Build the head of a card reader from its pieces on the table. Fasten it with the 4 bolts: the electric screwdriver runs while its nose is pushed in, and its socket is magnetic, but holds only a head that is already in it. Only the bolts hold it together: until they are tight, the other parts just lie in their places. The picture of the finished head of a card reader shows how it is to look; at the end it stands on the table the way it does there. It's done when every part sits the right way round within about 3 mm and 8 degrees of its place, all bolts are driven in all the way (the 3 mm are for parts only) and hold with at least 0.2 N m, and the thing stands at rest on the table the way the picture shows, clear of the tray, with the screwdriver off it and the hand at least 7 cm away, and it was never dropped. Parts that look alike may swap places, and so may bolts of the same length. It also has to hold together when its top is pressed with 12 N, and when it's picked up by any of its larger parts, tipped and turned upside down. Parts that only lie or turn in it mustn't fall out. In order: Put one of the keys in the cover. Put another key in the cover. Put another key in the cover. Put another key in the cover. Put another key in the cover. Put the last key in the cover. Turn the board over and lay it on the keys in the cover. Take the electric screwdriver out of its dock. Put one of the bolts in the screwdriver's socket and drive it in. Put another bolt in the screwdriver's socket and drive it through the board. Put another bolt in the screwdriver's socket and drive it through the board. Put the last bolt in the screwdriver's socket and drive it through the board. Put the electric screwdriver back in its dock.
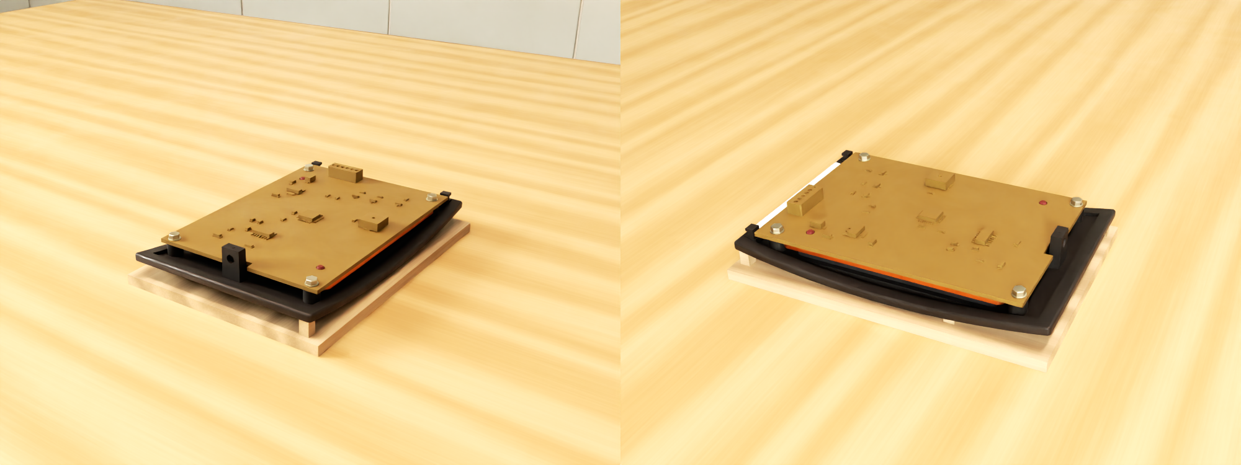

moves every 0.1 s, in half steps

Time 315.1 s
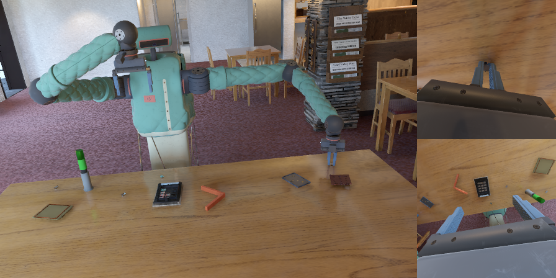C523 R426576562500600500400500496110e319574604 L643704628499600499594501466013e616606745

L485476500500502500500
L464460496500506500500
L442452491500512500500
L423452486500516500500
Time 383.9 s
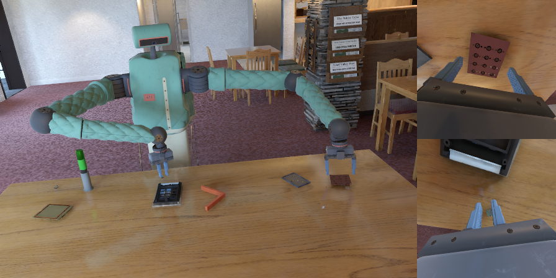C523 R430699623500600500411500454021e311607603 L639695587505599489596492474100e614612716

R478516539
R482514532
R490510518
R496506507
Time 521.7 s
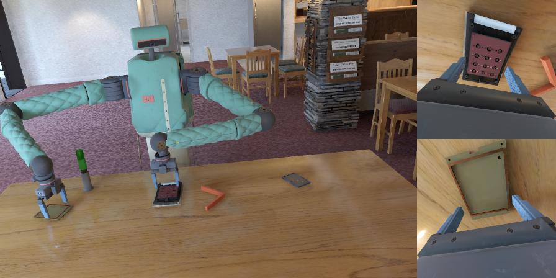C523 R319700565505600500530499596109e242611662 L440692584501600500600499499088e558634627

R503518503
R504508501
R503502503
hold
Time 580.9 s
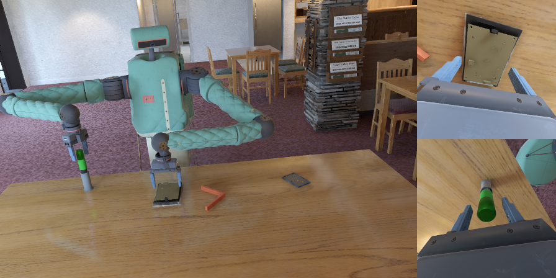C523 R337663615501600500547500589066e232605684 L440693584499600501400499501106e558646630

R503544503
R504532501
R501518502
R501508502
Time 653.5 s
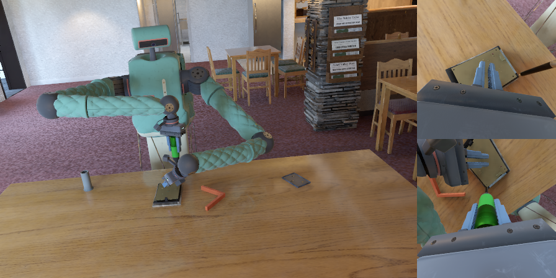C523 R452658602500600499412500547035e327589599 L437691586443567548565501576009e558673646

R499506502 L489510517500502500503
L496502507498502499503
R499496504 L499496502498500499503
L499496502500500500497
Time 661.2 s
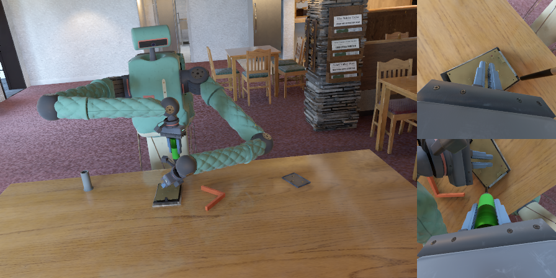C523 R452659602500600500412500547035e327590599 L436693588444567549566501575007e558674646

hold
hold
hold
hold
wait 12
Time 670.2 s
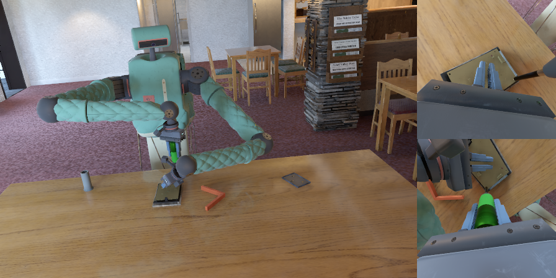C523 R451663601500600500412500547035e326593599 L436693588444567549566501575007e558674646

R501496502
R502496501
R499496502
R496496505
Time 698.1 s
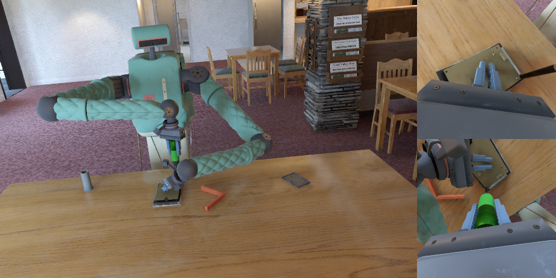C523 R451661601500600500412500547035e326591599 L436697588444567549566501575007e557675648

R496484499498500499500 L509486492496502499500
R493472496497500495500 L518476480493506502500
R488452484495500490500 L535468467486512504500
R481434465490500485500 L553464455477520506500
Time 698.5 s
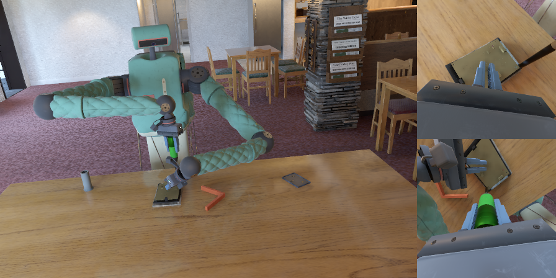C523 R450656599504600498412504547035e323589600 L441693583445569548570506572007e559672646

R479432444489500482500e449488518 L569464456471528508500
R478440425487500480500 L584470462466532509505
R478454412487500480500 L595476470466534509500
R477470410487500481500 L595476476469534507497
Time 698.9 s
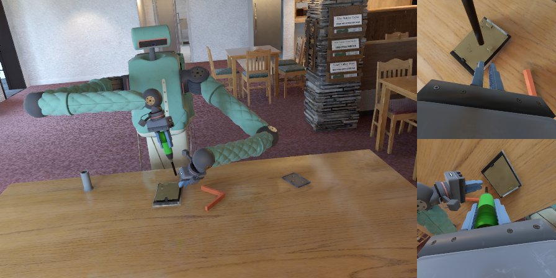C523 R445643581520597488414523545035e311588604 L461686574451577542584528547012e565665647

R475482407485500481500 L599480483469536505500
R477490410487500480500e463532512 L598486492469536505500
R482496428490500485500 L596488499469538505500e542472527
R489502453493500489500 L595490503470538504500
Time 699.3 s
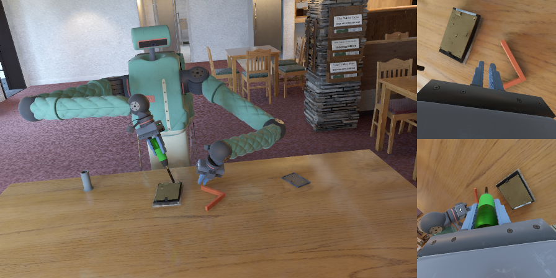C523 R441642564531593481418537543035e303592607 L482684572458584535591539515012e575659654

R495502475493500494500 L598490506472538504500
L598492508474540503500
L597494510474540503500
L597496512475540501500
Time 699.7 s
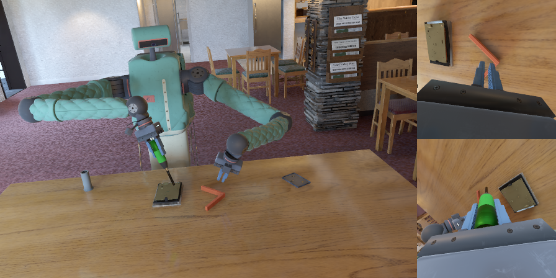C523 R441643561533592479418539542035e301594608 L504683574465589529589541480010e586653664

L600498515475542501500
L597498516475542499500
L599498519477542500500
L596500520478542498500e534470546
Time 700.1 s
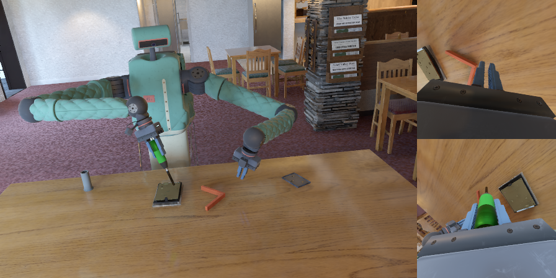C523 R441643561533592479418539542035e301594608 L526683577473594522577535447010e595648676

L596504522478544496500
L597504525478544496500
L596506528480544496500
L593508532483544495500
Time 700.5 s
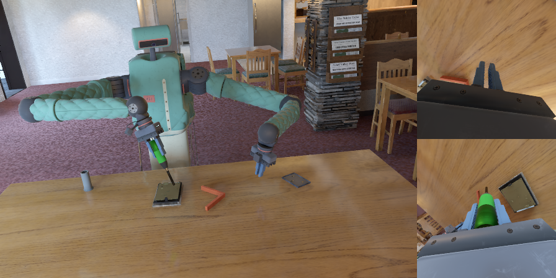C523 R441643561533592479418539542035e301594608 L547685582482597514556522420010e604640690

L593514538483544493500
L591518544483544493500
L589522551485546494500
L584526556486546492500
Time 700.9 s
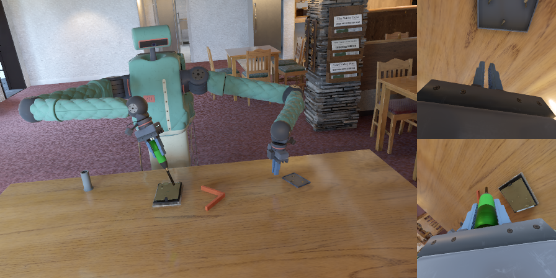C523 R441643561533592479418539542035e301594608 L567691592490599507526510404010e611631706

L572532561486544490500
L557536567488542490500
L539532558490536491500
L522520540493524494500
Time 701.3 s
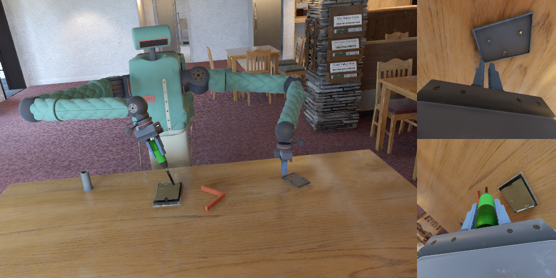C523 R441643562533592479418539542035e301594608 L578698604499600501498500400010e615620722

L508510521497512497500
hold
hold
L499496502
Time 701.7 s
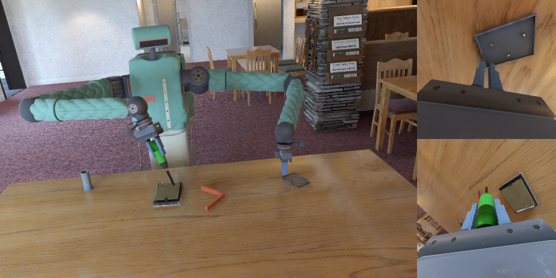C523 R441643561533592479418539542035e301594608 L579699606499600500495500400010e615618725

hold
hold
hold
hold
L498496501
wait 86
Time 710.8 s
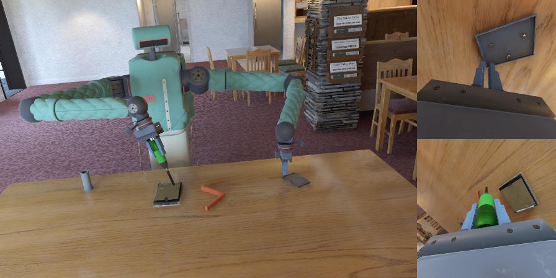C523 R441643561533592479418539542035e301594608 L579699606499600500495500400010e615617725

L501496502500498500503
L510498501500492500503
L521502498500486500503
L532508497500478500496
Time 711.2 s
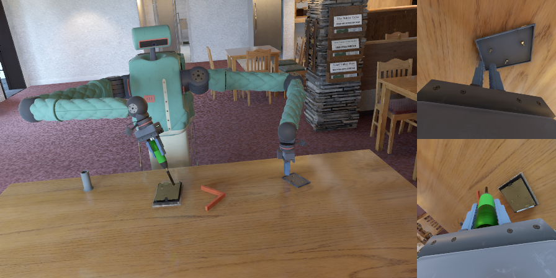C523 R441643561533592479418539542035e301594608 L582700605499600500501500400013e615617725

L532508497500476500500
L521506500500484500500
L508502500498492499505
L501498502
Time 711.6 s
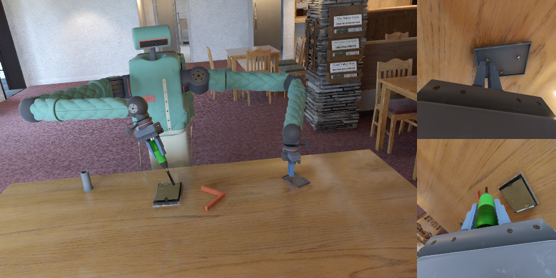C523 R441643561533592479418539542035e301594608 L587702605499600500513500401008e615617725

hold
hold
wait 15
L498498501
hold
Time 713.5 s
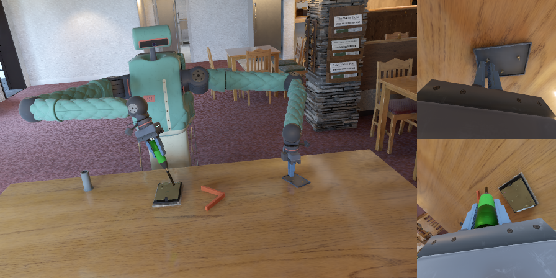C523 R441643561533592479418539542035e301594608 L587702605499600499513500401008e615617725

L497502503
L499504504
L499504502
L499502502
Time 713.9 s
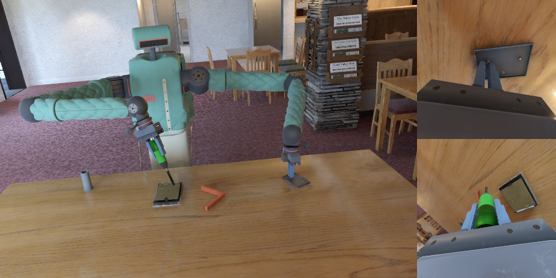C523 R441643561533592479418539542035e301594608 L587704605499600499513500401008e615617725

L498502501
L498500501
hold
L498498501500500500497
hold
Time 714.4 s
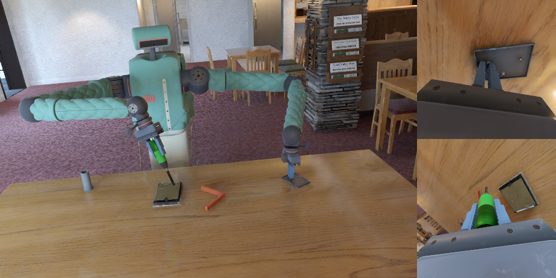C523 R441643561533592479418539542035e301594608 L587704605499600500513500401008e615618725

hold
L499498502500500500497
hold
hold
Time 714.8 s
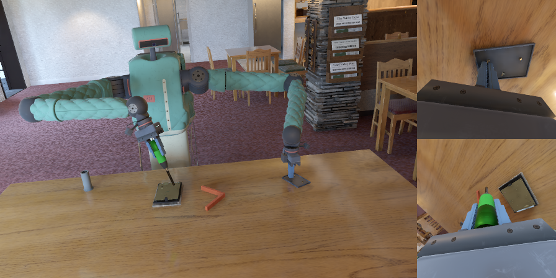C523 R441643561533592479418539542035e301594608 L587704605499600500513500401001e615618725

L499498502500500500505
hold
hold
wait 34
L498496501
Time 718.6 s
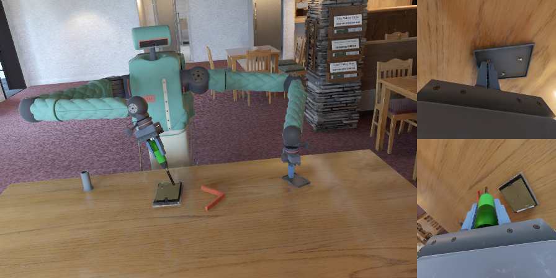C523 R441643561533592479418539542035e301594608 L587704605499600500513500401002e615618725

L498488501
L488478497502494501500
L472464488503484505500
L451458475506472508500
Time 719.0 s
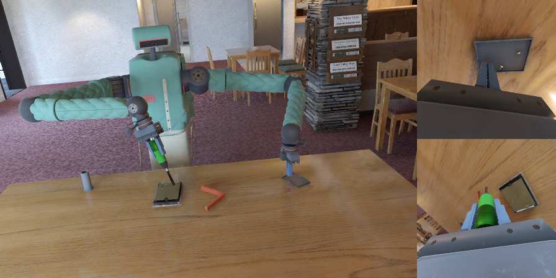C523 R441643561533592479418539542035e301594608 L583699603496600501521502402002e615619724

L429458464511458512500e488548436
L415464456515450513500
L406470451517446513500
L405476453519446514500
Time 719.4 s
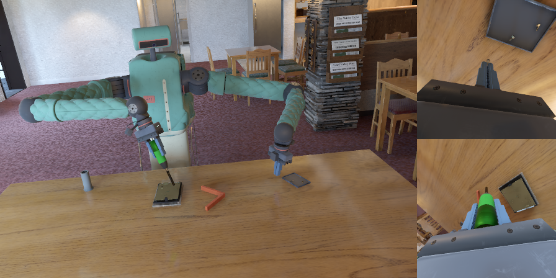C523 R441643561533592479418539542035e301595608 L565693593485598509555516418002e612628711

L406480451521448513500
L408482452522448511500
L408484452522448509500
L409484454524450509500
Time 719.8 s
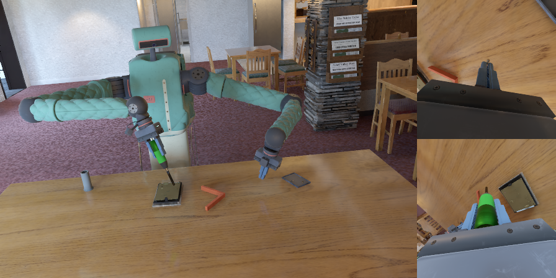C523 R441643561533592479418539542035e301594608 L545690582472594517579533448002e605640694

L407488456527448508500
L409488456527450506500
L406488458530450505500
L404488457532452505500e443534416
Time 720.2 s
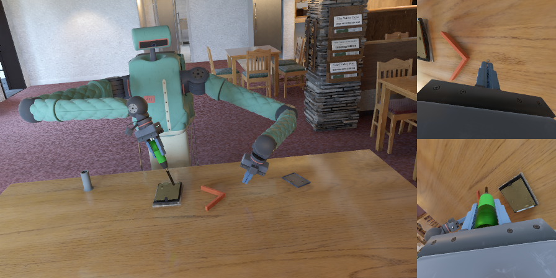C523 R441643561533592479418539542035e301594608 L528688574461589524589543484002e596648678

L408488458532454503500
L404488457535452502500
L401492460535454500500
L399490460537456501500
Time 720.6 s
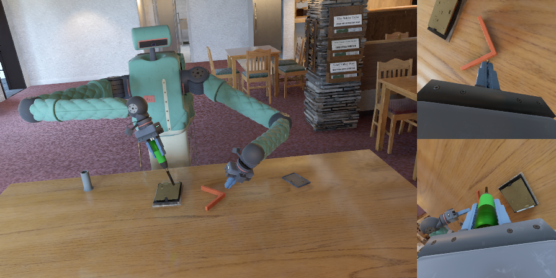C523 R441643561533592479418539542035e301594608 L505686563449580532585542531002e585654663

L403490461540458499500
L408490460540460499500
L404492457540460497500e427516430
L408494460541462495500
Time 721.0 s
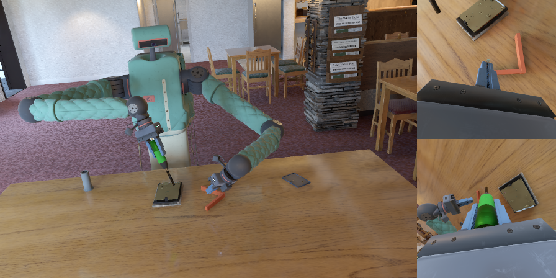C523 R441643561533592479418539542035e301594608 L484685553439569538571526566002e572658649

L406494464543464496500
L410496471540468497500
L417498486532474497500
L429498502520484497500
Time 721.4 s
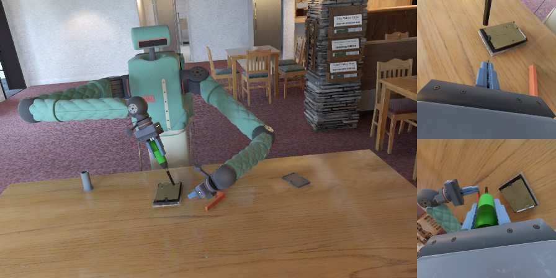C523 R441643561533592479418539542035e302594607 L466685548432560542555504583002e559661640

L440496518509492498500
L451496523e483508489
L472496519
L484496512
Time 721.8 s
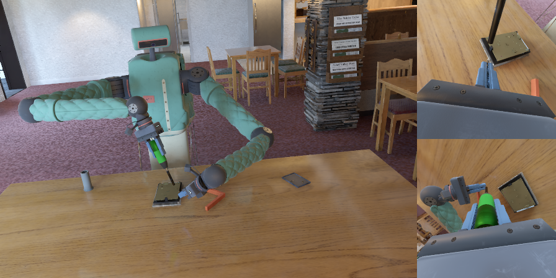C523 R441643561533592479418539542035e302594607 L457685552431559542553501585002e557663639

L492498506
hold
hold
hold
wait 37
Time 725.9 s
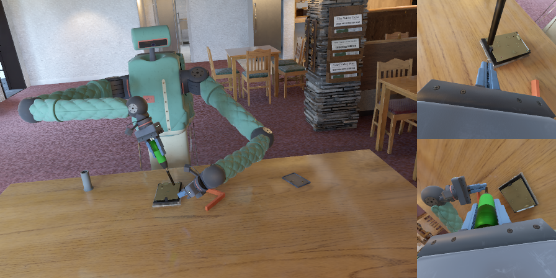C523 R441643561533592479418539542035e302594607 L457685552431559542553501585002e557663639

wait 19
R501502502
R508508502
R510518501
R510524501
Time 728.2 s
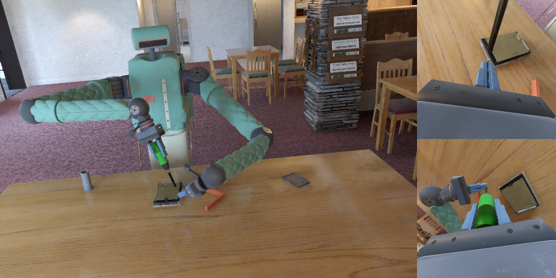C523 R443646561533592479418539542035e303595607 L457685552431559542553501585002e557663639

R510522503501500498500
R508510502
R501500502 L497494503
hold
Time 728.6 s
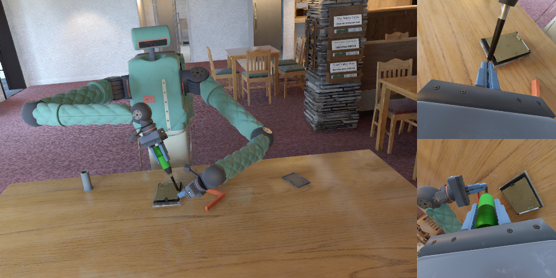C523 R444650561533592479418539543035e304598606 L457685552431559542553501584002e557663639

L499496502
hold
hold
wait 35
R498496501
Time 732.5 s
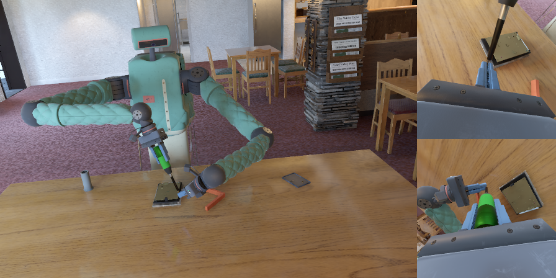C523 R444650561533592479418539542035e304598606 L457685552431559542553501585002e557663639

R498498501
R499500502
hold
R501498504503510497500
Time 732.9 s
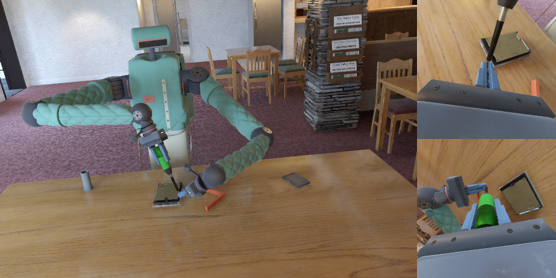C523 R445650561533592479419539543035e305598606 L457685552431559542553501585002e557663639

R501498504509526492500
R501498504513538491500
R499498504515542490500e507512496
R498498501516544488500 L498494501502500501500
